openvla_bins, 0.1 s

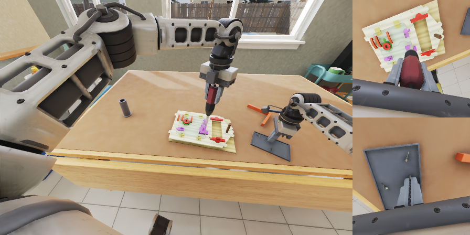R 443 100 549, 0 74 67, 46 -59 66, 2. L 140 -76 460, 2 73 68, 72 47 -52, 34. Base. Head 20 42. Camera 456, 0 -74 -67

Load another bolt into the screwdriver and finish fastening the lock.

128 127 128 128 128 128 0 128 128 128 128 128 128 1 128 128 128 128 128
